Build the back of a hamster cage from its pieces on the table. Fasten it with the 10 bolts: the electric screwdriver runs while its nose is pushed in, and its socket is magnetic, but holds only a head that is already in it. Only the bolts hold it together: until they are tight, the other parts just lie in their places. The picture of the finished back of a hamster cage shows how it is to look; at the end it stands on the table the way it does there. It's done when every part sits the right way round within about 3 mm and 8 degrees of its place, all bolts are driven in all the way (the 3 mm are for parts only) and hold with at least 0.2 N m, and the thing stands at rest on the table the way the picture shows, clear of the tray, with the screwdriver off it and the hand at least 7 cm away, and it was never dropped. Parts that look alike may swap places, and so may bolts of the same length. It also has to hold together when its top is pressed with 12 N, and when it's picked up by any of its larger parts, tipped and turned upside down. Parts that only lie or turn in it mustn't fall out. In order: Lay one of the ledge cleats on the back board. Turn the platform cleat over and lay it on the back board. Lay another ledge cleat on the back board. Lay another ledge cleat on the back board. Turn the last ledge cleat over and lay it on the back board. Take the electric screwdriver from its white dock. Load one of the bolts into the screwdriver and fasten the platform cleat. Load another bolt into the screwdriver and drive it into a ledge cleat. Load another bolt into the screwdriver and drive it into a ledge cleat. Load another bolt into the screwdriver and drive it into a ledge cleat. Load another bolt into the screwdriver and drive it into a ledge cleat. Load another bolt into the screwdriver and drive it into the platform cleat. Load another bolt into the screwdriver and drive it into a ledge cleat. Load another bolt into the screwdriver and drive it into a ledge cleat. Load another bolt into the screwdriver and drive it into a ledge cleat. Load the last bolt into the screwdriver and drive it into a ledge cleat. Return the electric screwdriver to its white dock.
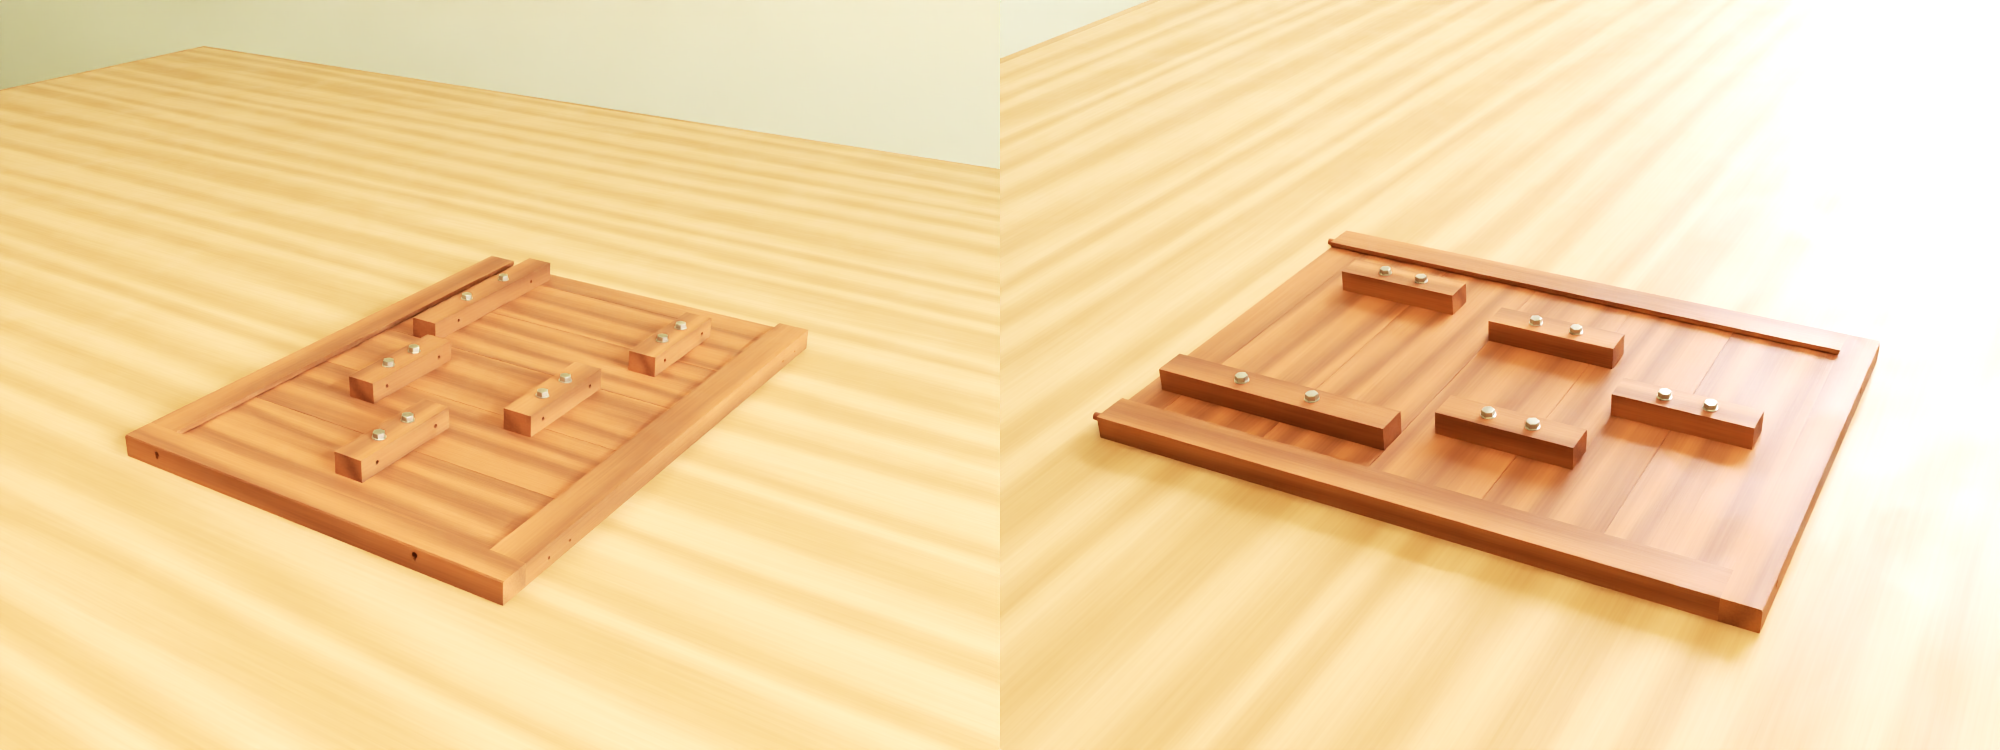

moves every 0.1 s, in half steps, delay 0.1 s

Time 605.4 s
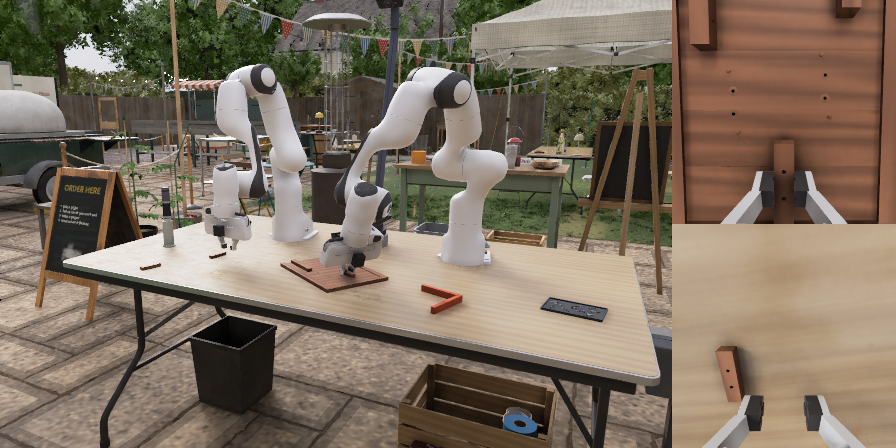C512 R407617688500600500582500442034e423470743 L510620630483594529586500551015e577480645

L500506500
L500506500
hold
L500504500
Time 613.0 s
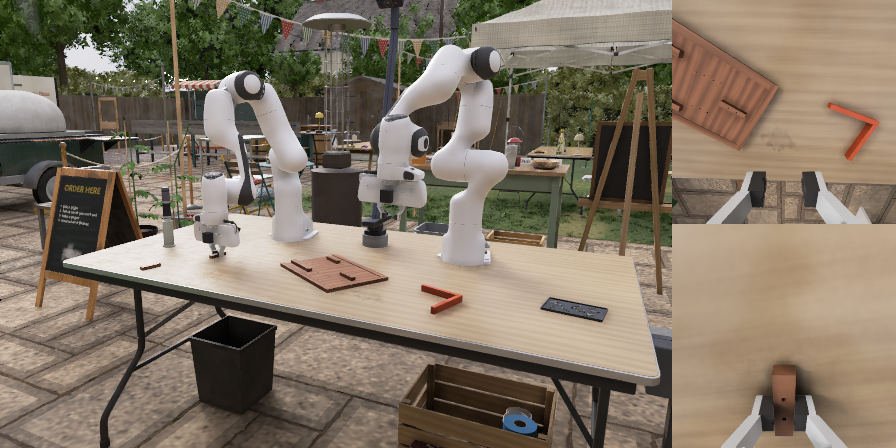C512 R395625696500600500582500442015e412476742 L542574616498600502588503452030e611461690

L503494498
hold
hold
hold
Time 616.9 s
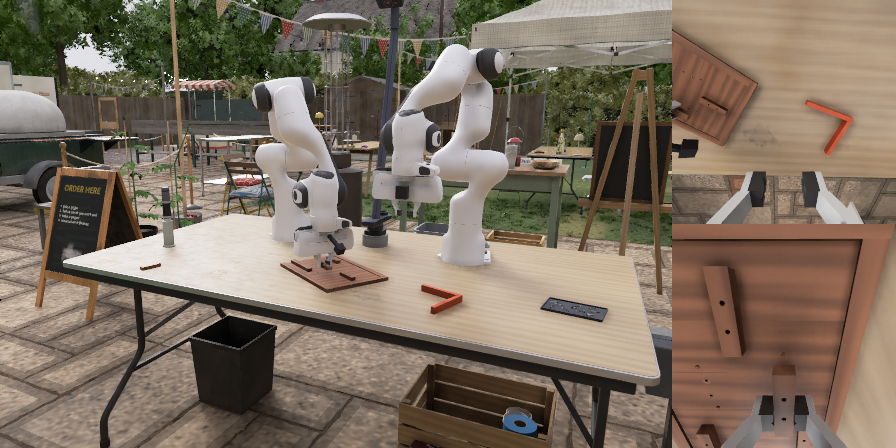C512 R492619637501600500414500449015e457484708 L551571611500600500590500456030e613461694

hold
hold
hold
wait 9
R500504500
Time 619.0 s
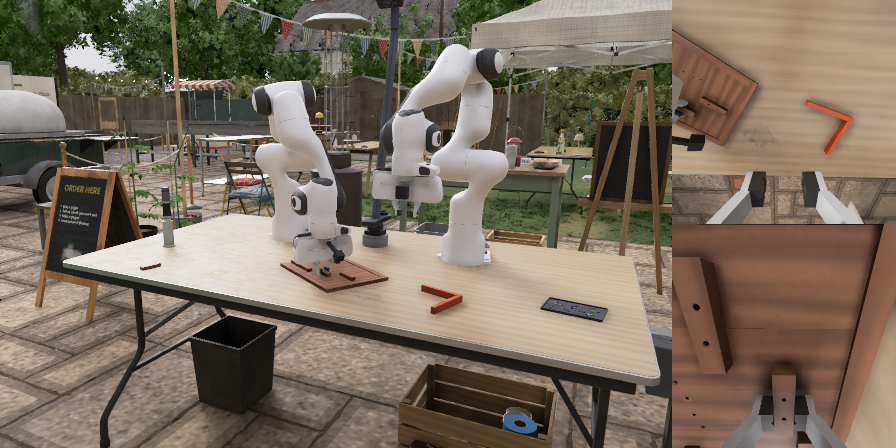C512 R491623637501600499414500448015e457486706 L551571611499600500590500456030e613461694

hold
R500504500
R500506500
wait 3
R502506499500500500500
hold
hold
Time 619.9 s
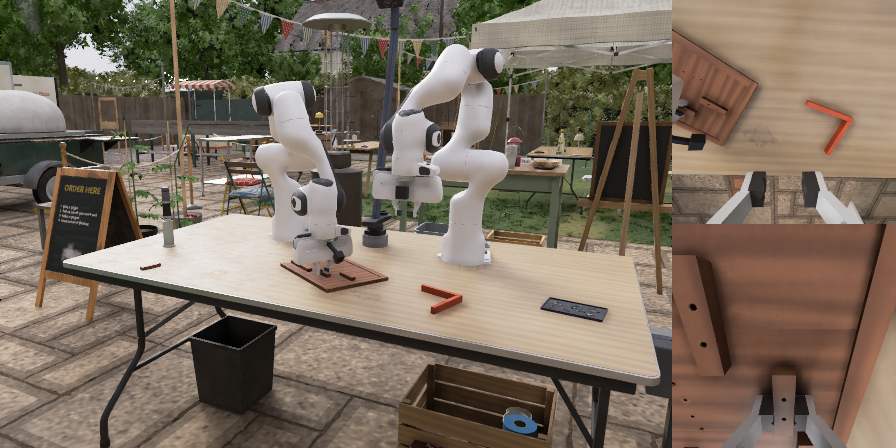C512 R491623637500600500414500448015e457487706 L551571611499600500590500456030e613461694

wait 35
R502504499500500500515
R502504499500500500511
hold
hold
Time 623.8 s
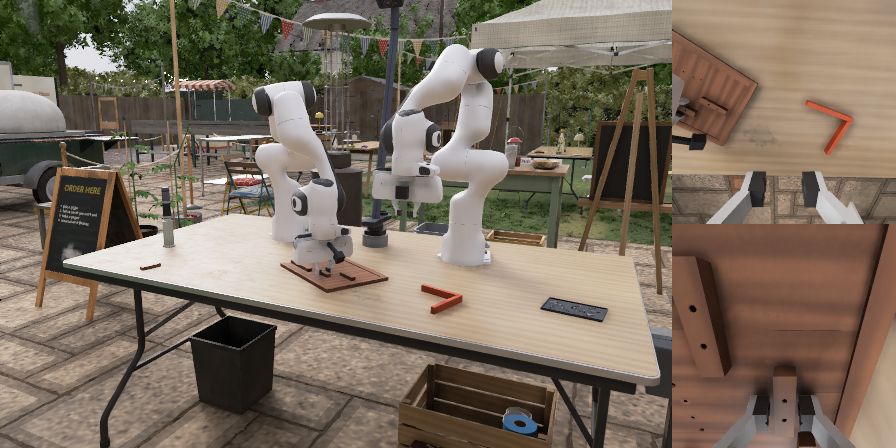C512 R492624637500600500414500448026e457487705 L551571611499600500590500456030e613461694

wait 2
R498498501
R495478503500502500500
R488454503500504500508
R459446505498512501500
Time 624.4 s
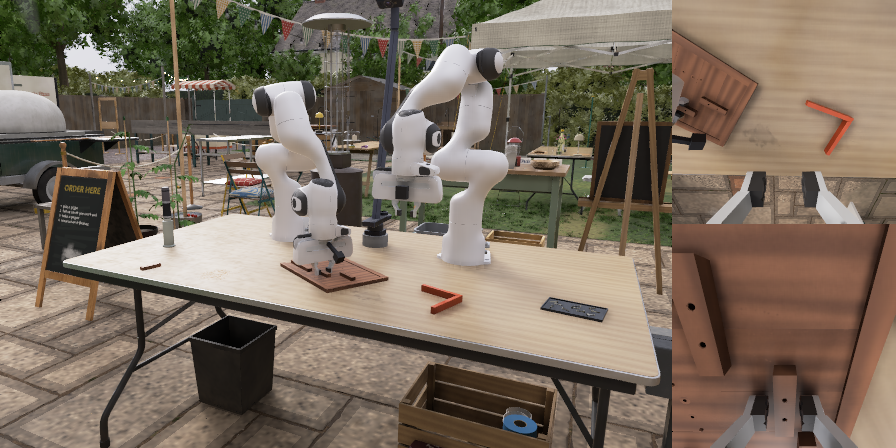C512 R491622637500600500414500449026e457486706 L551571611499600500590500456030e613461694

R425456514500522500500
R402470518500528500500
R395480519502528499500
R396486521502528499500
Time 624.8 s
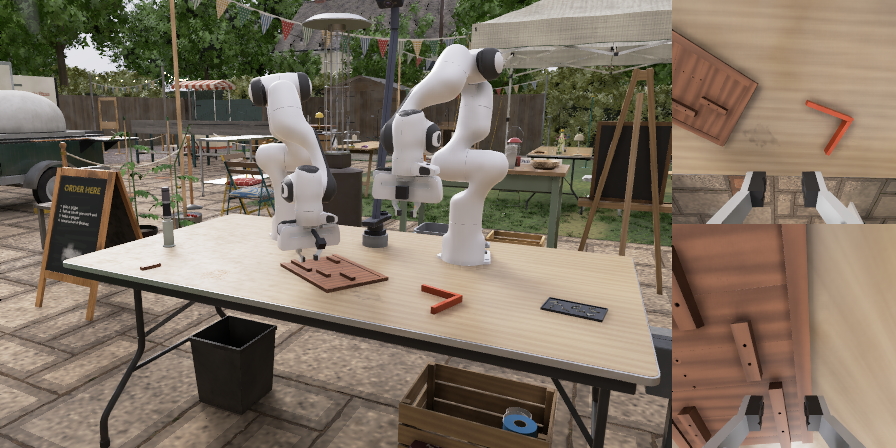C512 R475612640500600499407500463034e451477716 L551571611499600500590501456030e613461694

R397484518500530500500
R399486517501530502500
R395488515501528502500
R395490515500528500500
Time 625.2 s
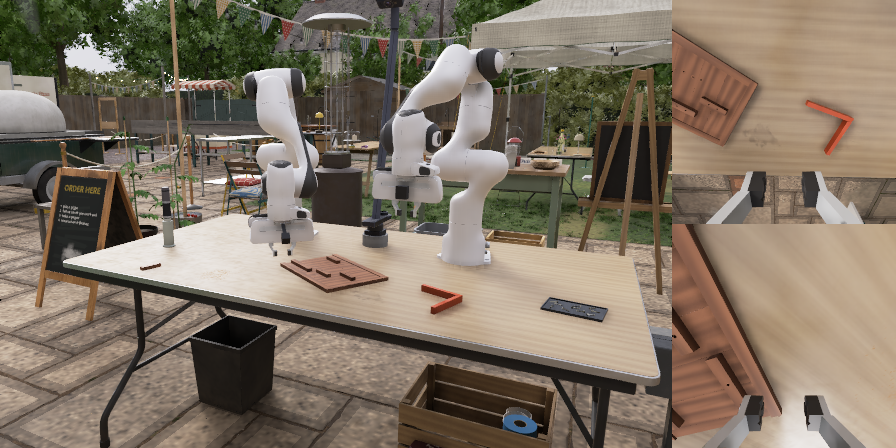C512 R456609643500600499402500481034e447474721 L551571611499600500590501456030e613461694

R395488515500530500500
R395490515500530500500
R396494516501530502500
R393500516501530502500
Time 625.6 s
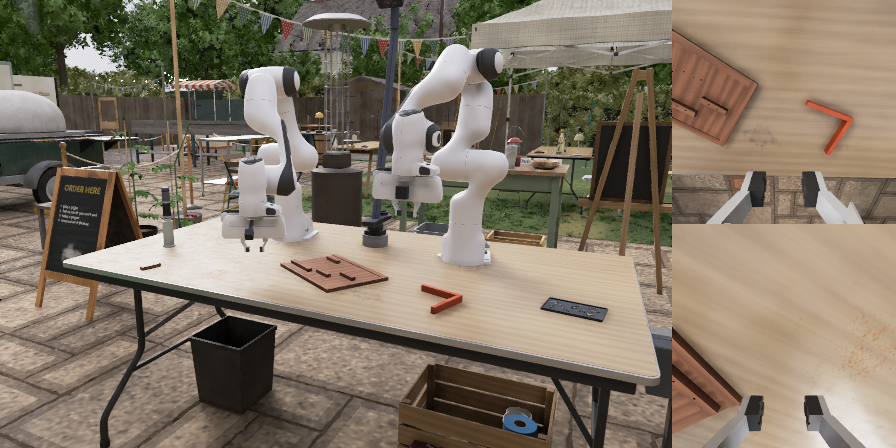C512 R431607646500600499400501505034e440472725 L551571611499600500590501456030e613461694

R394500513500528500500
R395502515500528500500
R396502516501530502500
R394506517501530502500
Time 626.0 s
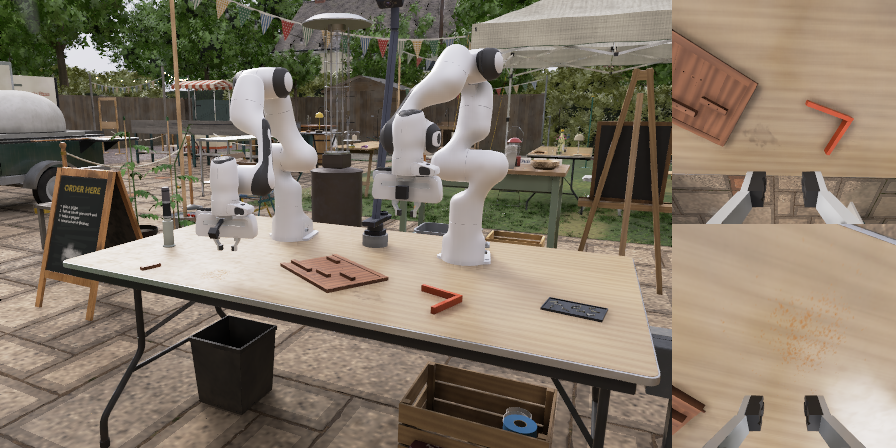C512 R411607649500600499403500524034e436473726 L551571611499600500590501456030e613461694

R394510517500530500500
R395516519500528500500
R395514519500528500500
R395510519501530502500
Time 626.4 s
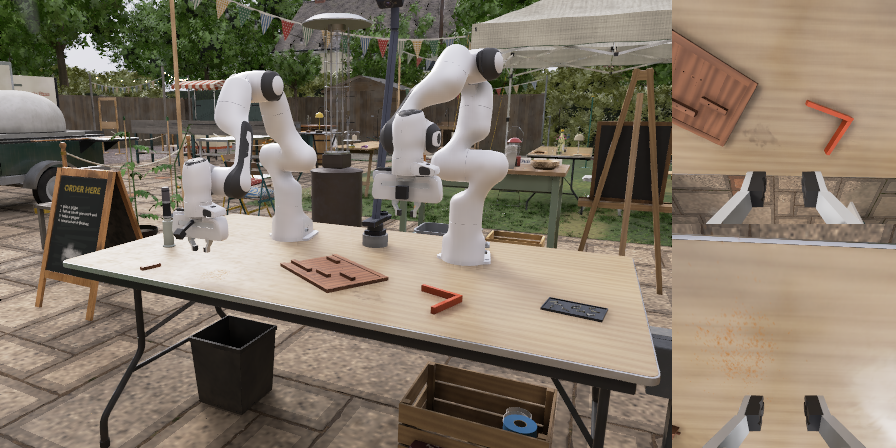C512 R389609653500600500410500545034e428476724 L551571611499600500590500456030e613461694

R397508518499530503500
R408514517498526501500
R422520513500522500500
R453526507500512500500
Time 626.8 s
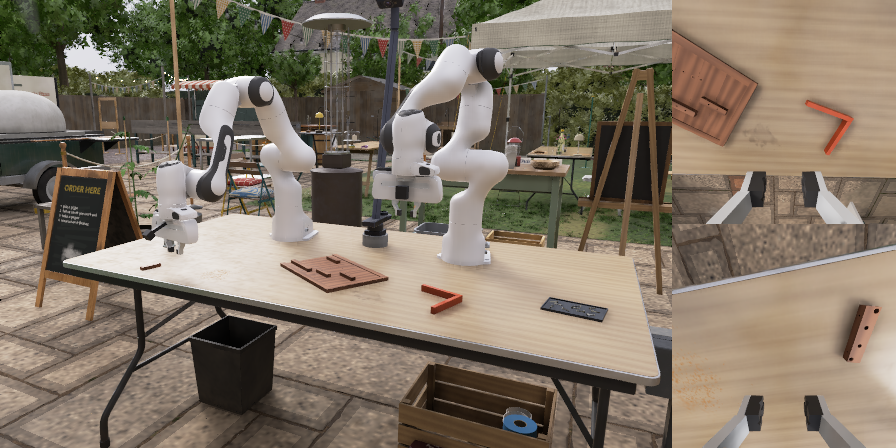C512 R366612657500600499423501564034e419483722 L551571611499600500590500456030e613461694

R481526499
R497518499499500503500
hold
R500500500
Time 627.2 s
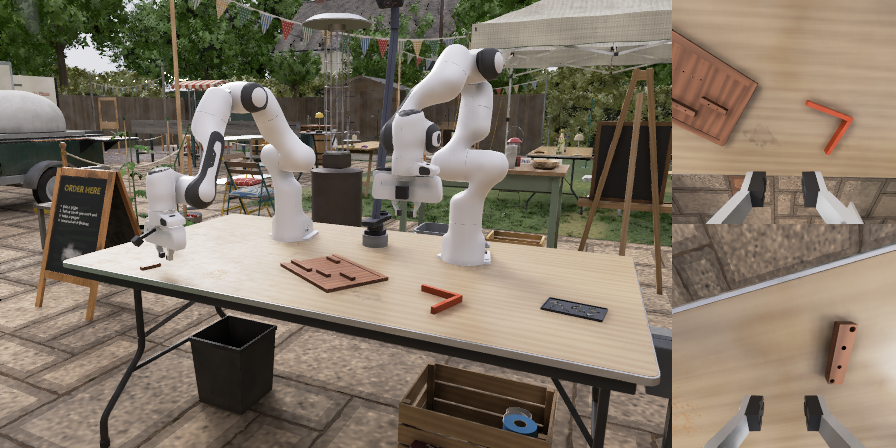C512 R361617657500600500425500567034e417485720 L551571611500600500590500456030e613461694

hold
hold
hold
hold
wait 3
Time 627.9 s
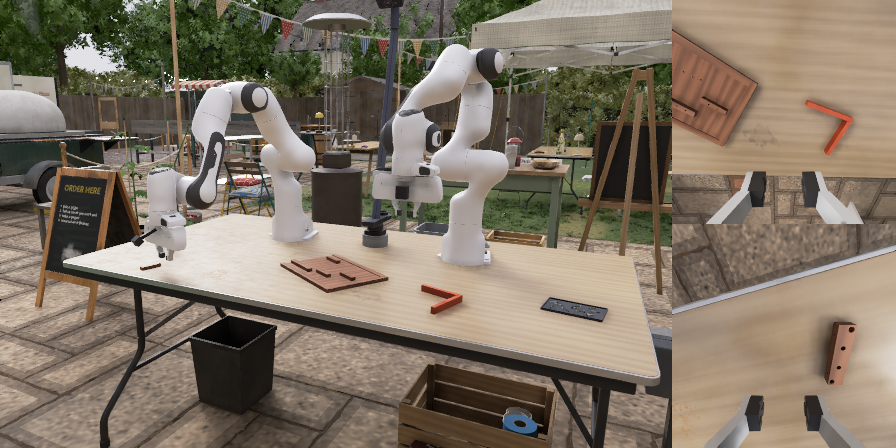C512 R361617657499600499425500567034e417485720 L551571611499600500590500456030e613461694

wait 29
R500498500
R497480499502500496500
R493458500506500494500
R473440502517500485500
R456440505531500473500
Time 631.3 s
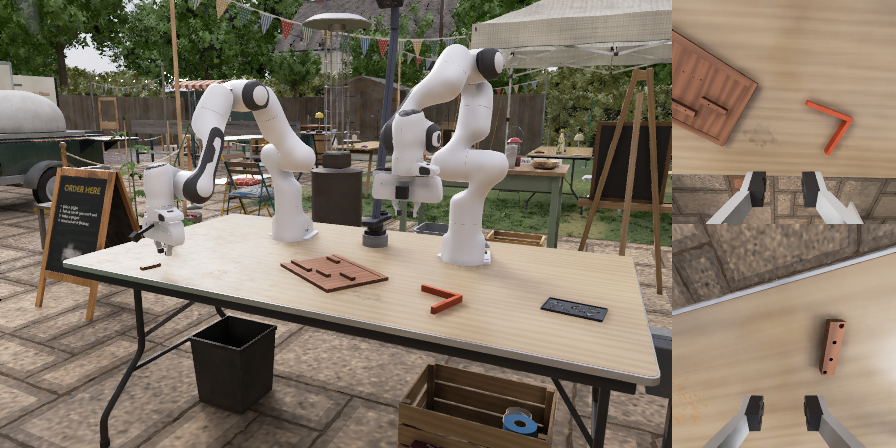C512 R360611657502600503425500567034e418484721 L551571611499600500590500456030e613461694

R441466506537502465500
R440500507540502461500
R449534509535502466500
R459546505529500474500
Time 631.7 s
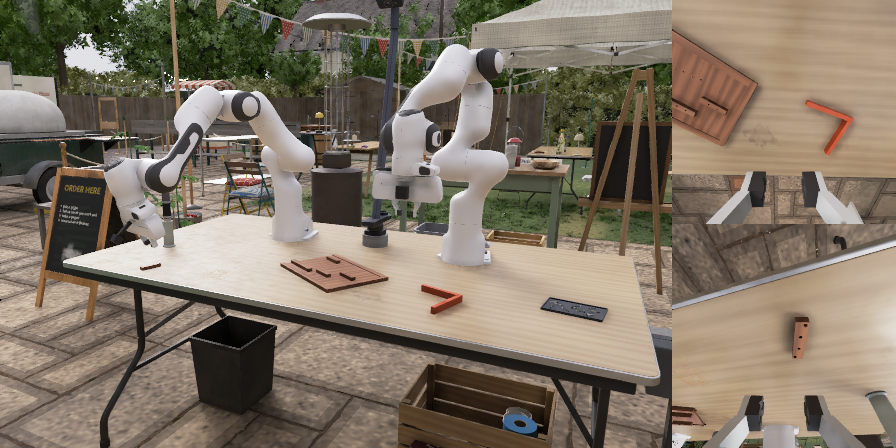C512 R347607658528591530426501567034e407499715 L551571611500600500590500456030e613461694

R476546502517500485500
R489536504
R497520502
hold
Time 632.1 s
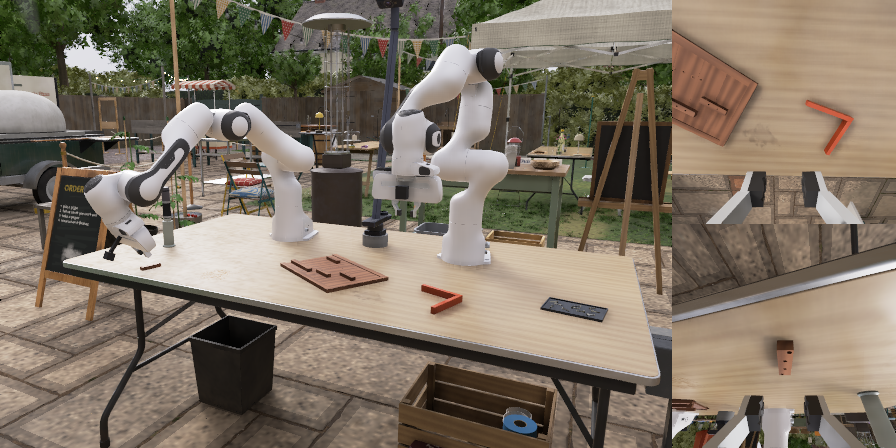C512 R344614659534587537426500567034e402509711 L551571611499600500590500456030e613461694

hold
hold
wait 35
R498512501
R498524501
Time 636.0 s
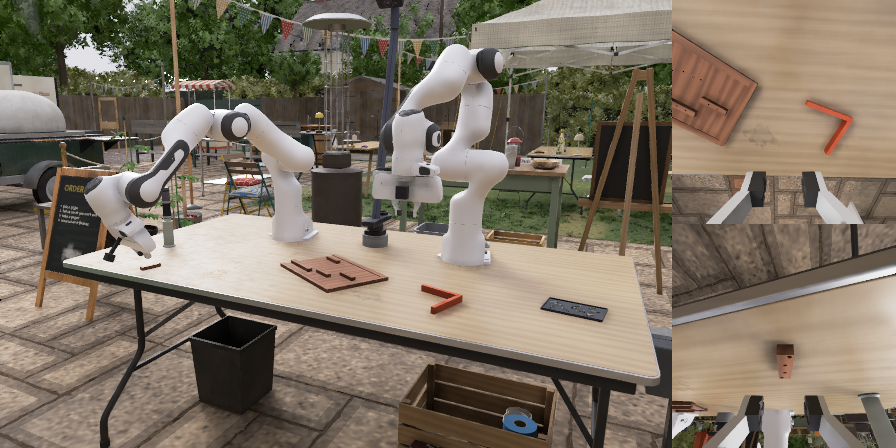C512 R344615658533587537426500567034e402510711 L551571611499600500590500456030e613461694

R501532502
R500528500
R500524500
R500520500
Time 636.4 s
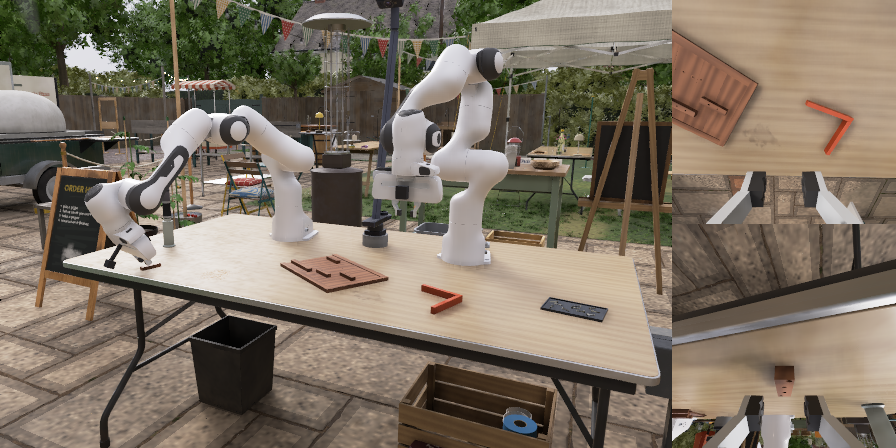C512 R344621659534587537426500567034e401513710 L551571611499600500590500456030e613461694

R500514500
R500510500
R498504501
hold
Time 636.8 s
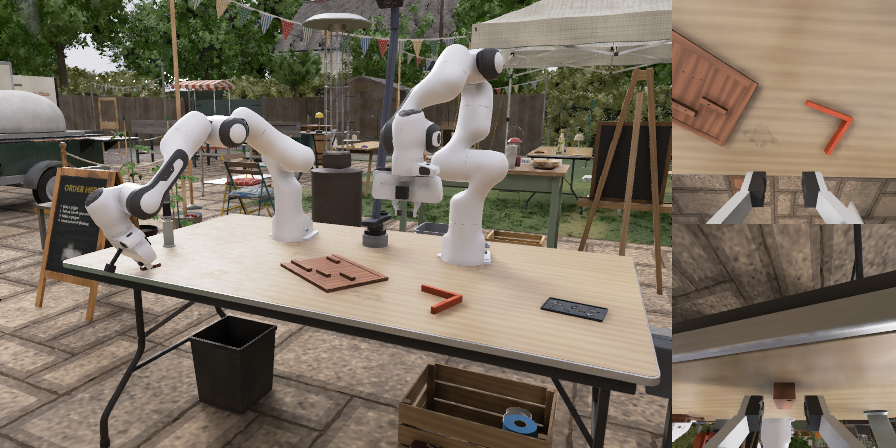C512 R344624659534587537426500567034e401515710 L551571611499600500590500456030e613461694

R500500500500500500466
hold
hold
hold
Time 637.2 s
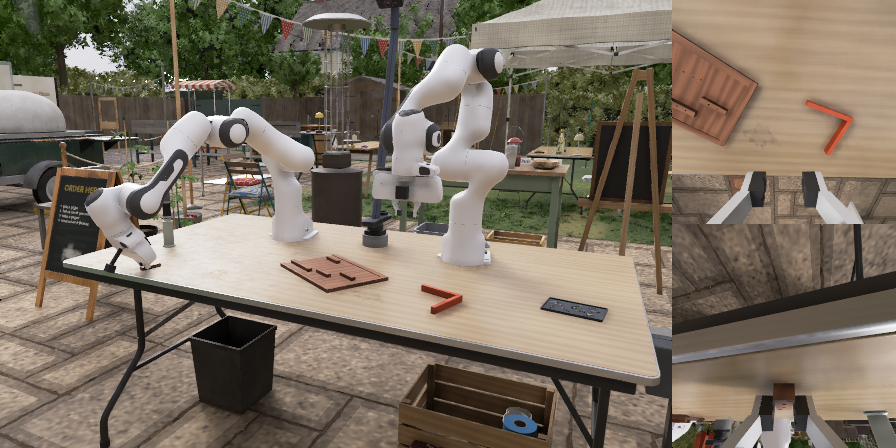C512 R344624659534587537426500567015e400515710 L551571611499600500590500456030e613461694

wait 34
R502494499 L497500502503498501500
R508472498496498498500 L484502505511492507500
R520450495490496494500 L469502511521482513500
R550446494475490489500 L453502518532474519500
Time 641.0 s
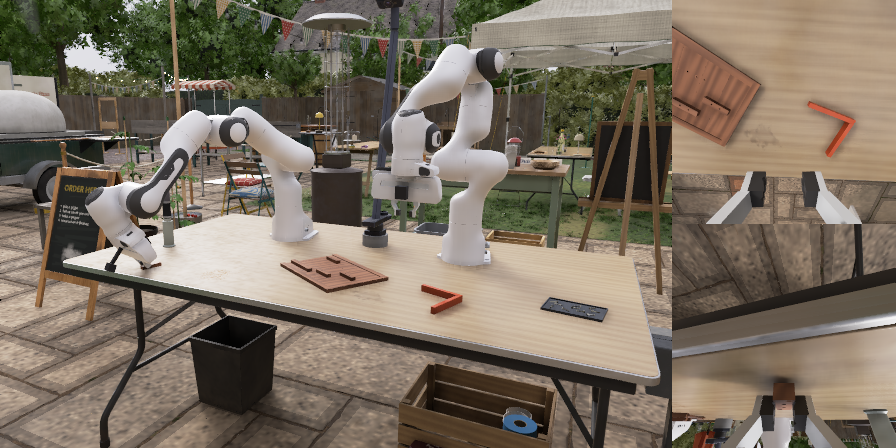C512 R345620658534587535425502566015e402510712 L549572612496600505591506460030e612461691

R582456494465486483500 L443502522541468523500
R602464492457484481500 L437502523545468522500
R606466492452482481500 L437500523549468520500
R607466493451482483500 L437498523549468517500
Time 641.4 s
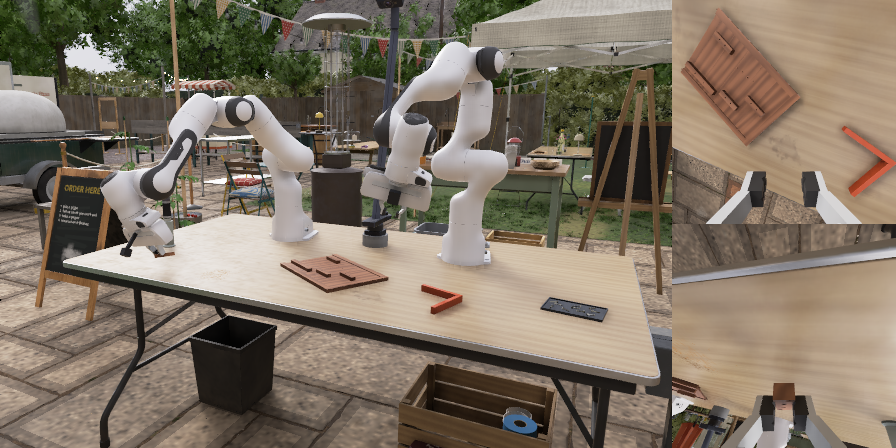C512 R363611657542589516420527554015e407492721 L537572616477593530595528486030e608461680

R608464491450482485500 L440498521551470516500
R606462492451484487500 L440498521553472515500
R606462492449484488500 L439498519555474512500
R605460490450484490500 L438500520557476511500
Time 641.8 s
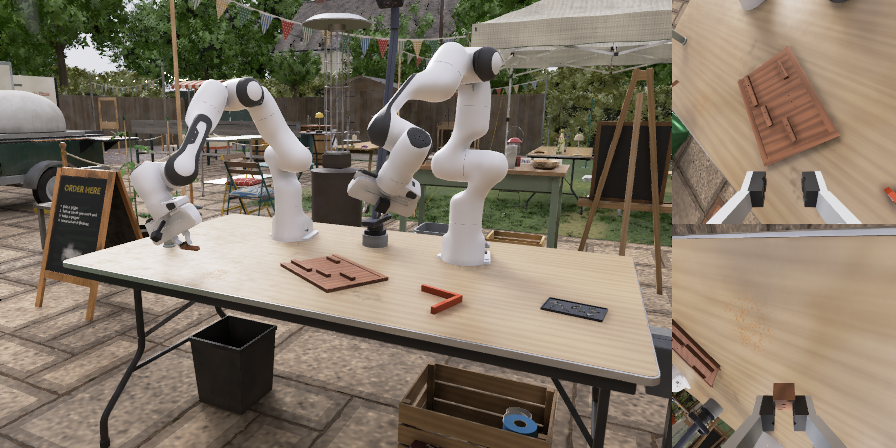C512 R385603655550586491418551528015e415479732 L524572621459573554591537520030e602463668

R605460490448484491500 L438502520557478511500
R606460492449484492500 L439504519558480508500
R607462493448486493500 L439504519560484507500
R608462491447488496500 L440506521561488506500
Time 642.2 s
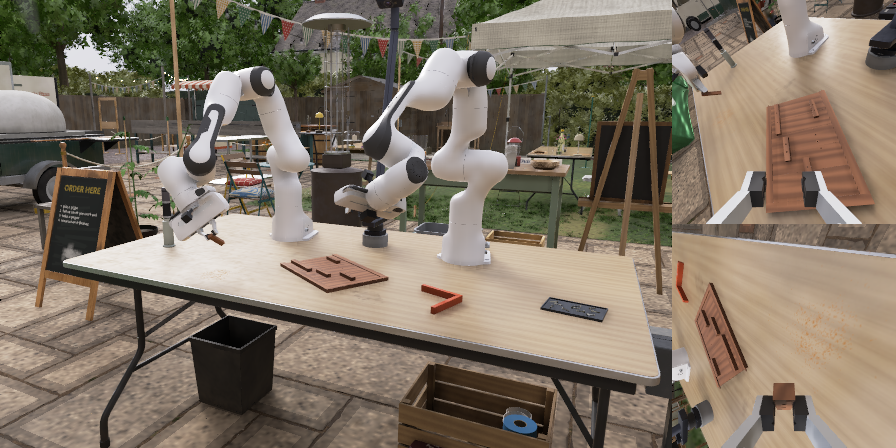C512 R405596654556577470420559501015e423472738 L513572624447548570585530544030e596467658

R606462492447488496500 L440506521560490504500
R603462491448488498500 L447506517555492503500
R603462491446490499500 L456504512546494503500
R606460492446492499500 L467502507534496503500
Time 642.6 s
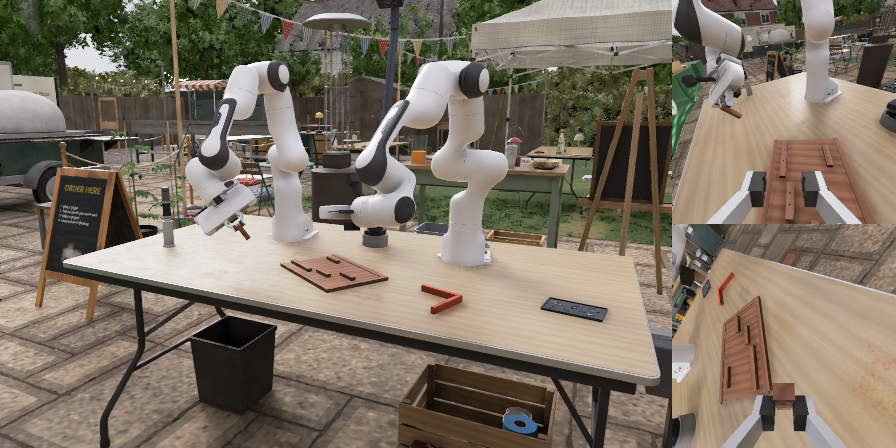C512 R427589652561561449422555471015e435466742 L500573628440515579580510559030e587476644

R607460493445494502500 L478500506523498503500
R606460492445494502500 L492500502513500502500
R602462489446496503500
R602462489445498504500 L500502500
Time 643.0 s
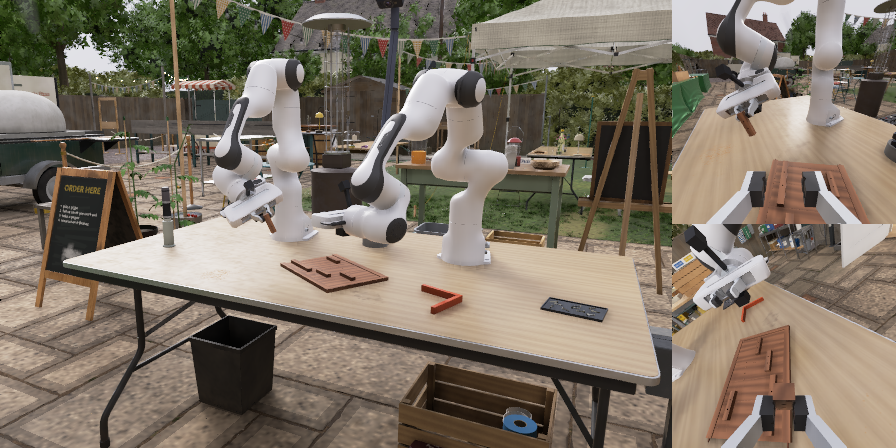C512 R452580651563536432423535447015e449463746 L495573629439500579579500561030e584481638

R608460491445500504500
R607460489447502505500
R603464482452502505500
R590474468466502501500
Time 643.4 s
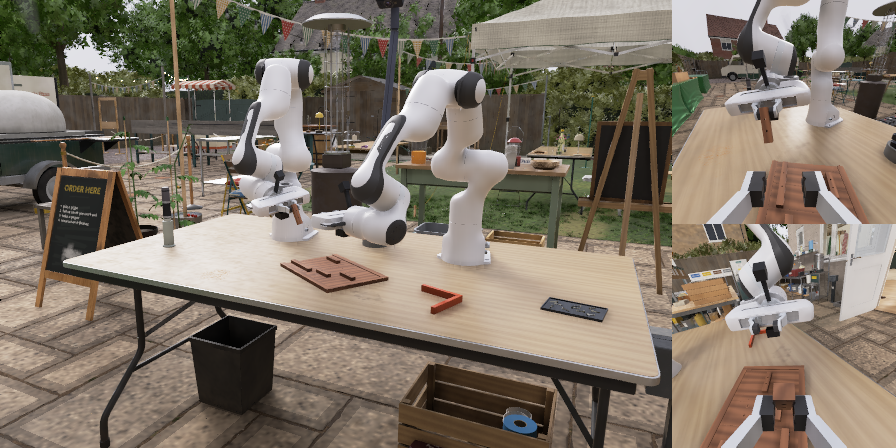C512 R471573649562514423422511439015e454463747 L495573629439499579579500561030e584481638

R573484458481502499500
R548492458491500501500
R528496468e466510473
R512500481
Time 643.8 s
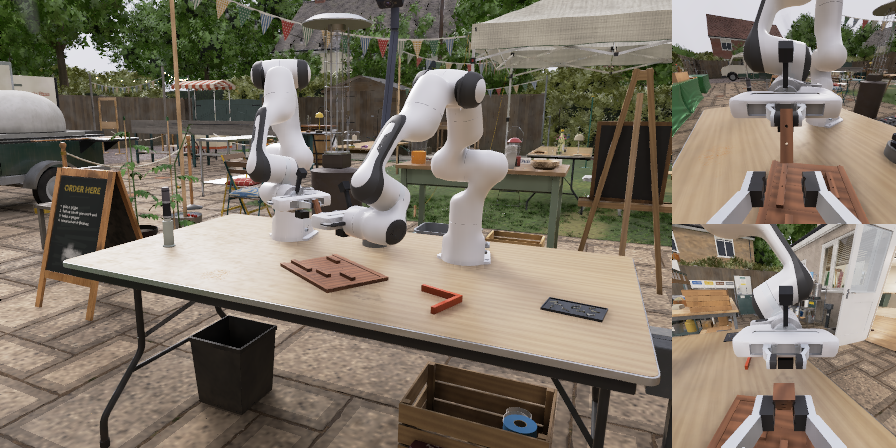C512 R487569642561501421421499439015e449465740 L495573629439499579579500561030e584481638

hold
hold
hold
hold
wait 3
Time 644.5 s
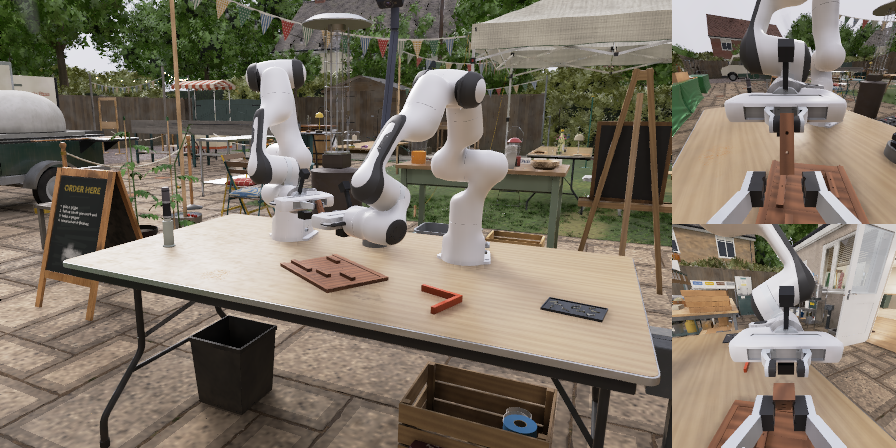C512 R488569640561501421421499439015e447465739 L495573629439499579579500561030e584481638

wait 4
L494500510
L486500527
L480498537
L481498532
L486500520
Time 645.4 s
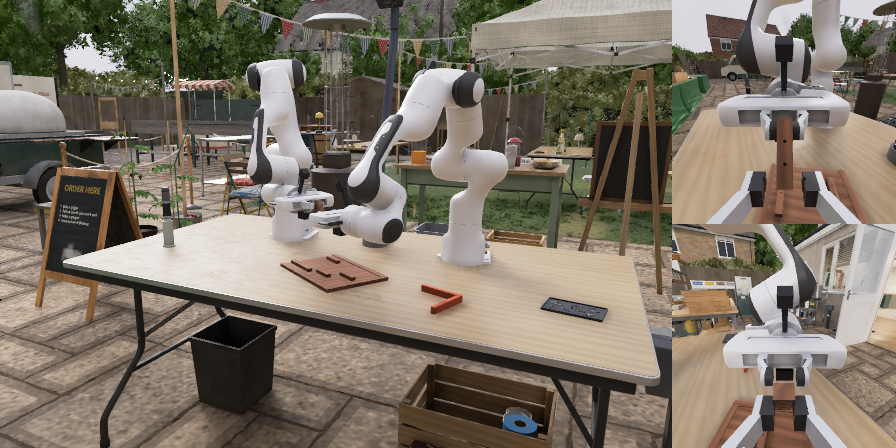C512 R488569640561501421421499439015e447465739 L492573635439499579579500561030e583480640

L491500512
hold
hold
L500500500
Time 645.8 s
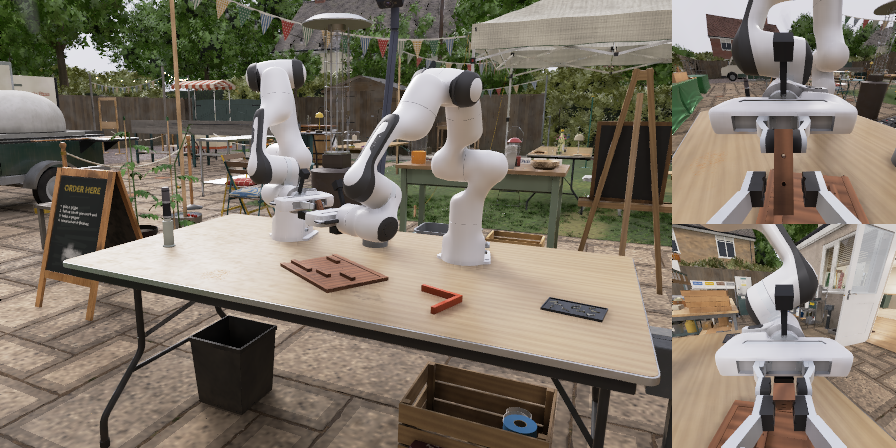C512 R488569640561501421421499439015e447465739 L491573637439499579579500561030e582480641

L500500500500500500470
hold
hold
hold
hold
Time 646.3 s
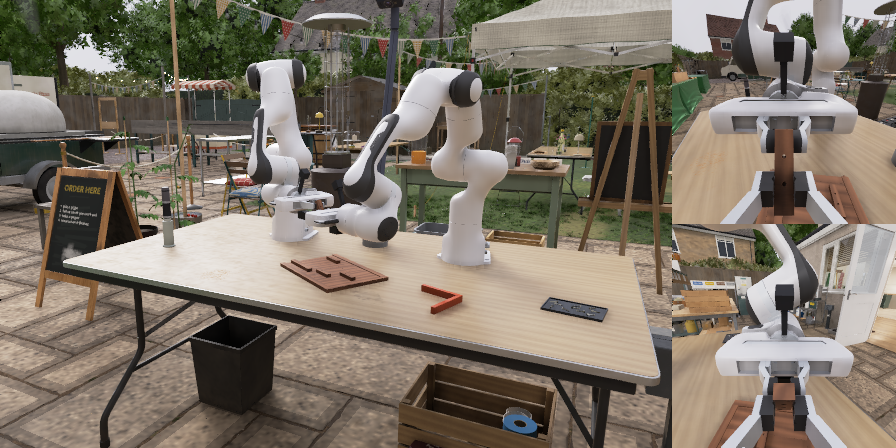C512 R488569640561501421421499439015e447465739 L491573637439499579579501561015e582480641

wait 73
R500498500500500500514
R500498500500500500513
R500500500
hold
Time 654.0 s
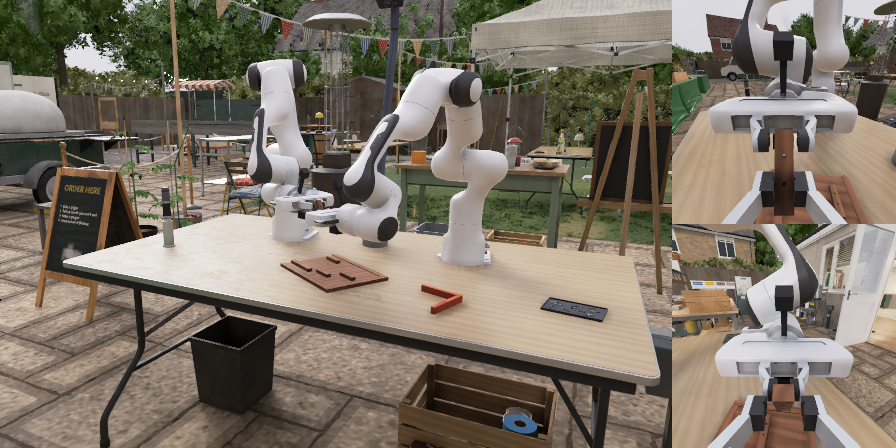C512 R488569640561501421421499439028e448465739 L491573637439499579579500561015e582480641

hold
hold
R490498510
R474496531
R451492543504500500525 L509506495496500498500
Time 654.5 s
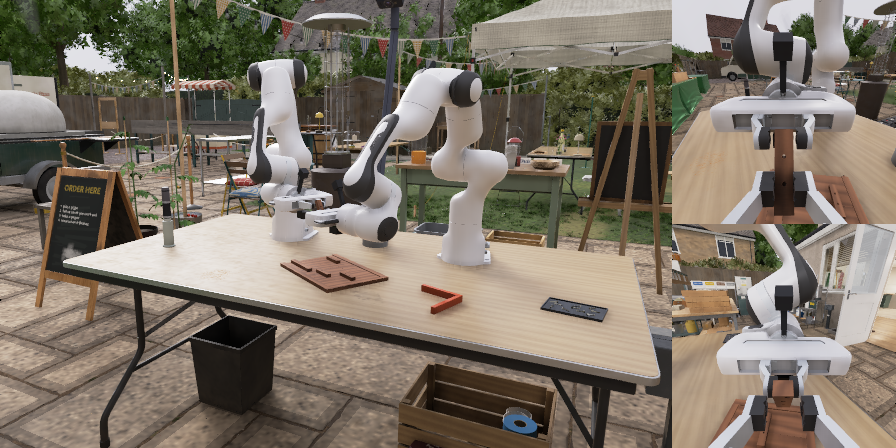C512 R486569643561501421421500439028e450464742 L491573637439499579579500561015e582480641

R424488540513500499500 L525516483489500493500
R407482526521500500500 L536534486475500485500
R401476509524502502500 L536558507460502475500
R400470498526502501500 L530574531450506466500
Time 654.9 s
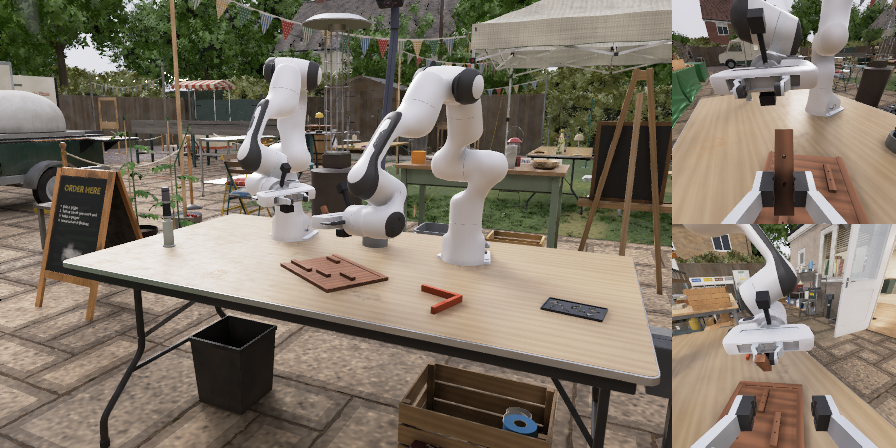C512 R470566649561509422421507439052e461462751 L496578635440514578579502561015e584478642

R397468498529504502500 L528580539446506462500
R397468502531504501500 L528580539444506463500
R398470504532506502500 L531580537444506463500
R398474508532506502500 L533580536446508462500
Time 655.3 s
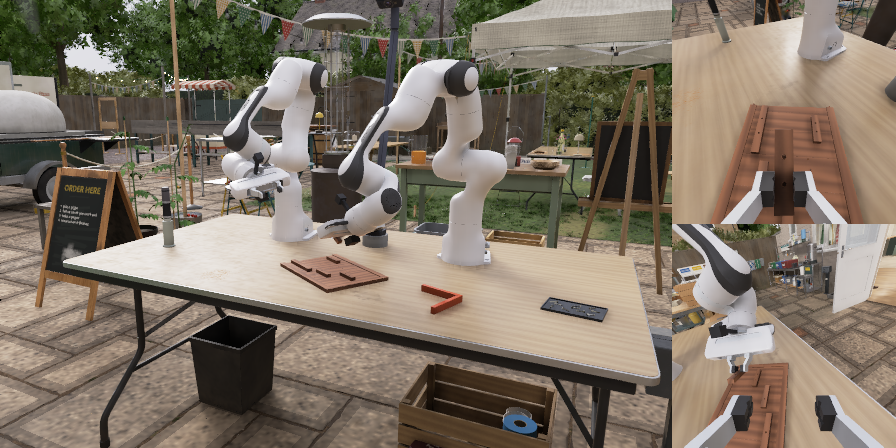C512 R449560649559526424420519444053e468462757 L502595642452555568582503557015e583473653

R401480516533506504500 L530578536448508463500
R398484524533508504500 L525570532457508470500
R397484530533510504500e500500496 L519562524467506480500
R397486537533510504500 L511552515479504487500
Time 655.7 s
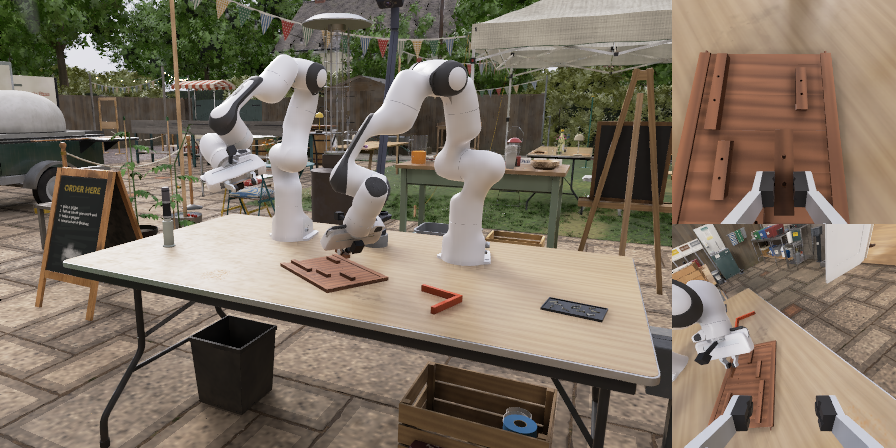C512 R428555653555545429416530454053e468462758 L508611649471583547586500552015e579472660

R401492541534512503500 L505544509
R403496545535512505500 L499528503
R404498546534512506500 L500514500
R403498552534514506500
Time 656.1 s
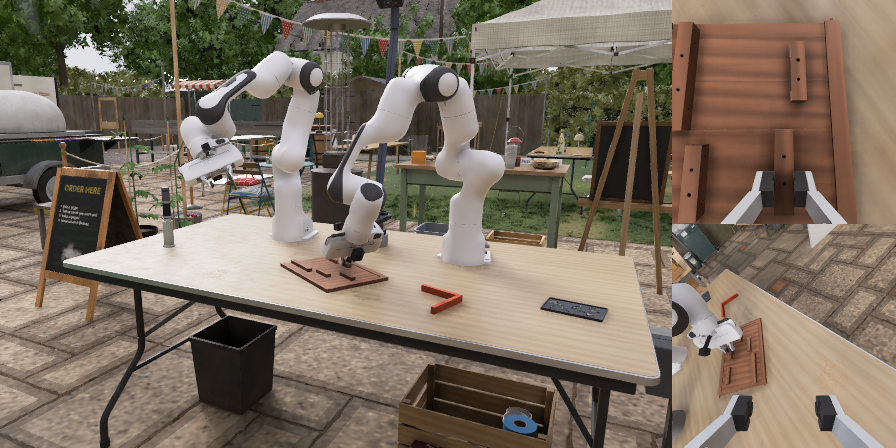C512 R407554662548563438412537470053e466462757 L509618650475587542586500550015e573476659

R406500557534516506500e482500489
R410502559533516509500
R412504563533516509500
R413504565532516507500
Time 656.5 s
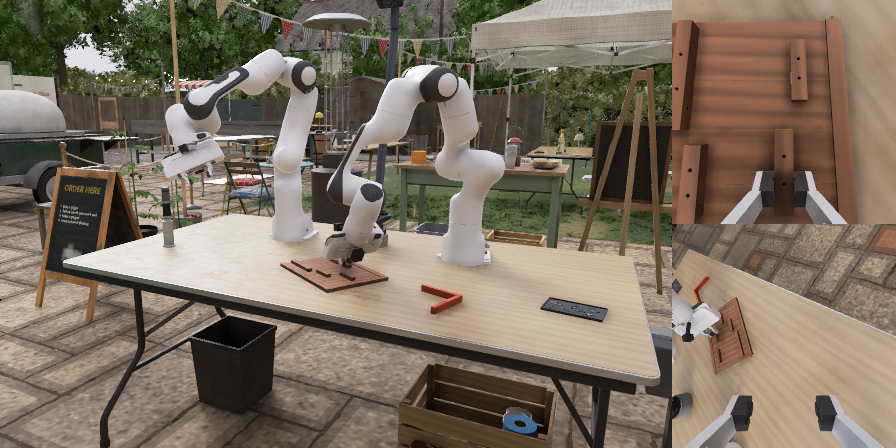C512 R385554676536580452408537492053e460462755 L509618650475587542586500551015e573476658

R414504566531516510500
R418506571529518511500
R421504576529518511500
R424506581529518511500
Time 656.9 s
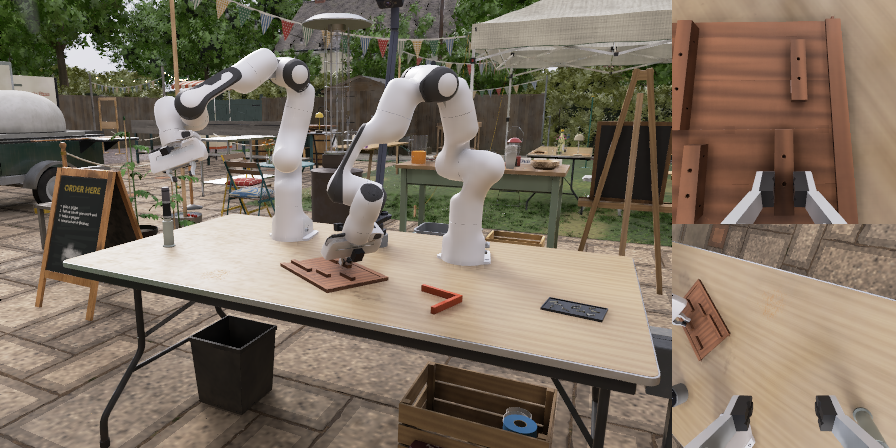C512 R367554691525591466406531512053e455461755 L509618650475587542586500551015e573476658

R427506582528518512500e482500497
R435510587526518513500
R443510589524518514500
R449512592523518512500
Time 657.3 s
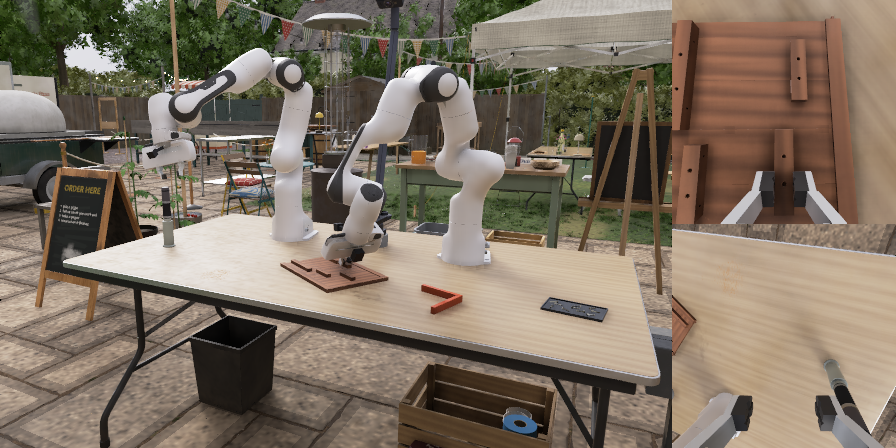C512 R353556709514597481406519529053e452461755 L509618650475587542586500551015e573476658

R449512592523518512500
R451514591521516513500
R455512582519514512500
R465510564515512510500
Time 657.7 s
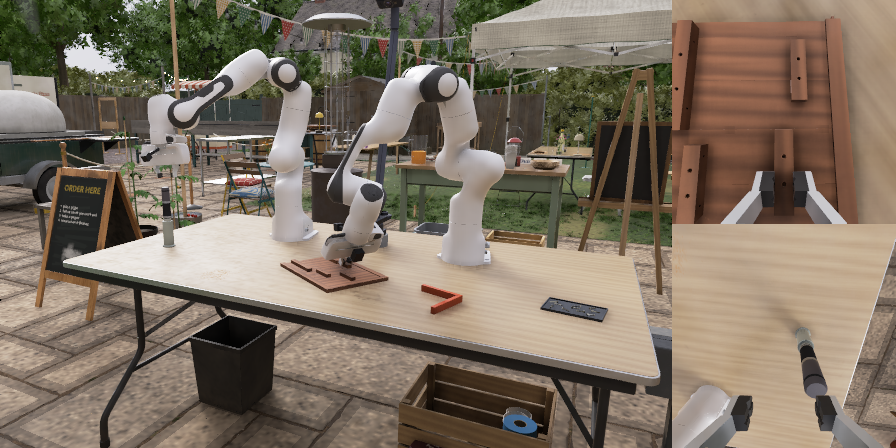C512 R344558726504600493409507541053e450461756 L509618650475587542586500551015e573476658

R475508545511508507500
R487506526507504505500
hold
hold
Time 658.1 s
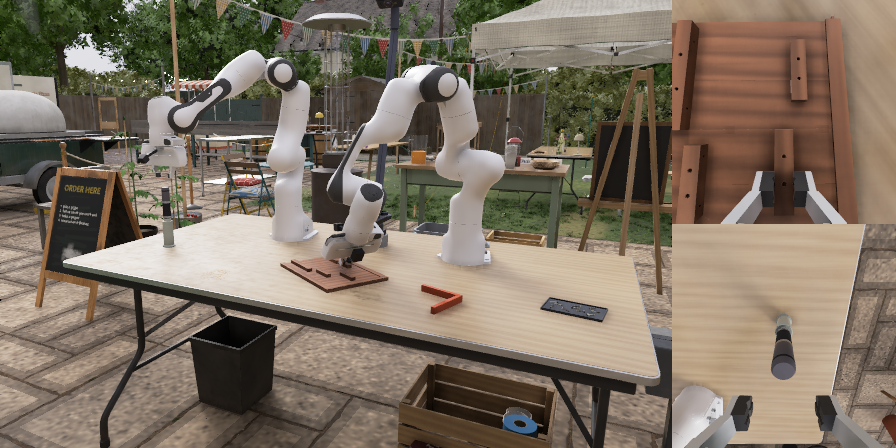C512 R340559734500600500411500547053e448461757 L509618650475587542586500551015e573476658

hold
hold
hold
hold
R500500500
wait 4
L500502500
L498506501
L498510501
